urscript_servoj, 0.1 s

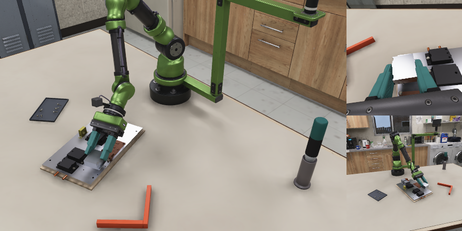R joints 10 34 33 132 17 -43 168, 451 178 67, 75 35 -55, 42 -91 -1, 43. Camera 781 890 757, -54 -60 -59, -74 67 0
servoj([0.1790, 0.5961, 0.5674, 2.2961, 0.3012, -0.7552, 2.9370])
rq_move(138)

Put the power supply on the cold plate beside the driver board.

servoj([0.1995, 0.6903, 0.6016, 2.3071, 0.4072, -0.9409, 2.9174])
rq_move(165)
